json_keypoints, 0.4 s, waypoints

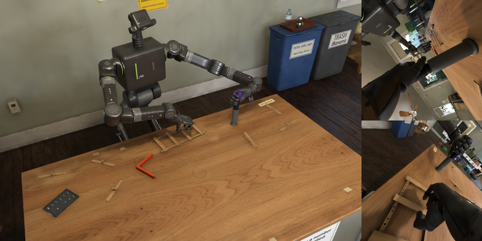R 404 53 798, -1 0 -100, 11 99 0, 20, tips 17 22 107, 17 71 108, 6 43 74, -10 40 66, -21 39 59. L 537 370 920, 75 -64 -16, 64 77 -8, 0, tips 64 -96 80, 23 -72 101, 5 -72 105, -13 -67 99, -31 -68 91. Base. Camera 1680 -773 2001, -68 43 -59, 56 83 -5
{"right": {"points": [405.1, 53.8, 918.3, 401.7, 33.4, 798.4, 406.3, 73.4, 798.2], "thumb": [17.2, 22.2, 106.9], "index": [16.9, 71.3, 107.5], "middle": [6.5, 43.4, 73.9], "ring": [-9.6, 40.4, 65.7], "little": [-21.0, 39.4, 59.4]}, "left": {"points": [446.3, 446.2, 938.3, 543.1, 377.2, 918.9, 530.3, 361.8, 920.4], "thumb": [64.1, -96.0, 79.7], "index": [22.7, -72.3, 100.9], "middle": [4.8, -72.2, 104.8], "ring": [-13.1, -67.0, 99.3], "little": [-31.4, -67.8, 90.6]}, "base": [0.0, 0.0, 0.000]}

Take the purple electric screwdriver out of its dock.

{"right": {"points": [404.9, 53.7, 918.5, 401.7, 33.2, 798.6, 406.3, 73.5, 798.5], "index": [17.0, 71.5, 107.5], "middle": [6.5, 44.1, 73.5], "ring": [-9.6, 40.2, 65.1], "little": [-21.6, 39.4, 59.3]}, "left": {"points": [446.2, 443.8, 941.4, 542.3, 374.9, 918.7, 529.5, 359.6, 919.9], "thumb": [64.2, -96.0, 79.8], "index": [23.4, -71.2, 100.8], "middle": [4.8, -59.2, 92.7], "ring": [-12.3, -57.5, 90.3], "little": [-31.4, -66.6, 89.0]}, "base": [-0.1, -0.1, 0.000]}
